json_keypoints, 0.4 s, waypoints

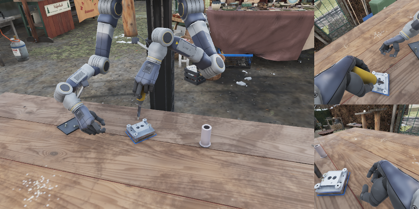R 555 -79 70, -33 58 -75, 87 50 0, 11, tips 17 29 106, 17 66 108, 6 44 74, -10 40 66, -21 39 60. L 472 69 219, -17 -22 -96, -98 17 13, 28, tips 15 -25 124, 22 -68 124, 6 -68 123, -10 -43 56, -21 -42 51. Base. Camera 1216 359 662, -81 -24 -54, -26 96 -4
{"right": {"points": [594.4, -148.6, 159.5, 541.2, -87.0, 70.0, 568.1, -71.5, 70.0], "thumb": [17.3, 28.7, 106.2], "index": [17.5, 65.9, 107.9], "middle": [6.5, 43.6, 74.2], "ring": [-9.7, 40.1, 66.3], "little": [-21.1, 39.2, 59.6]}, "left": {"points": [492.0, 95.4, 334.6, 448.2, 73.2, 222.5, 495.4, 65.2, 216.1], "thumb": [14.9, -24.7, 124.2], "index": [21.7, -67.9, 124.2], "middle": [6.2, -68.1, 122.8], "ring": [-9.9, -42.7, 56.4], "little": [-21.5, -41.7, 51.2]}, "base": [0.0, 0.0, 0.000]}

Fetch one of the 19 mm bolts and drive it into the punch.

{"right": {"points": [593.8, -148.1, 159.3, 540.9, -86.6, 69.6, 567.6, -71.2, 69.7], "thumb": [17.2, 28.5, 106.3], "index": [17.4, 66.0, 107.9], "middle": [6.5, 43.6, 74.3], "ring": [-9.8, 40.4, 65.7], "little": [-21.0, 38.6, 59.1]}, "left": {"points": [491.8, 48.8, 341.4, 468.8, 55.1, 222.5, 498.9, 39.7, 220.7], "thumb": [16.5, -49.6, 116.3], "index": [21.4, -56.0, 120.5], "middle": [5.9, -57.1, 118.9], "ring": [-9.9, -42.4, 56.2], "little": [-20.9, -41.0, 51.8]}, "base": [0.0, -0.5, 0.000]}
